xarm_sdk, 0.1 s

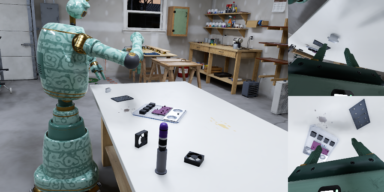R 412 -276 251, -1 0 -100, 22 98 0, 96. L 369 210 101, 22 -62 -75, 87 48 -15, 57. Base. Camera -433 -1676 557, 52 80 -28, 84 -54 4
right.set_servo_cartesian([411.7, -275.8, 251.5, -179.9, -0.3, 167.4])
right.set_gripper_position(744)
left.set_servo_cartesian([369.5, 210.4, 101.2, -168.8, 40.1, 126.1])
left.set_gripper_position(437)
base.move(0.0, 0.0, 0.0)

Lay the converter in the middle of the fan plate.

right.set_servo_cartesian([411.6, -276.0, 251.4, -179.8, -0.3, 167.4])
left.set_servo_cartesian([364.5, 206.5, 80.3, -178.1, 44.5, 116.2])
